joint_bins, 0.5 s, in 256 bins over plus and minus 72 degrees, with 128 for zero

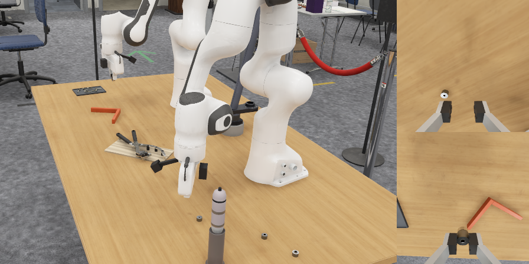R joints 0 -16 -16 168 -10 28 -10, 382 -436 909, 0 0 -100, -6 100 0, 15. L joints -19 5 0 163 1 11 -49, 398 474 837, 1 0 -100, -49 -87 0, 30. Camera 855 1510 1522, -39 -83 -41, -91 41 4

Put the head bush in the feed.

153 128 143 127 137 129 126 1 121 139 124 121 134 124 126 95
